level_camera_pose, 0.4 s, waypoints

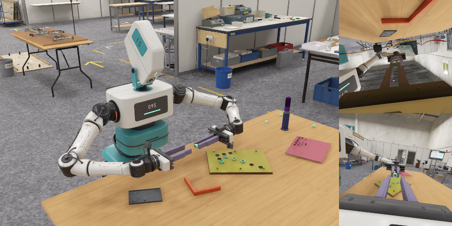R 60 735 1340, 79 0 61, 61 0 -79, 36. L 123 739 1390, -80 7 -59, 60 -2 -80, 14. Base. Camera 925, -1 38 92, 100 2 0
R515684585579500561561500421036 L531685597420507441560498420014 B500500500

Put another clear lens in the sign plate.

R517684587579500561561500421036 L523683591420500440560500420000
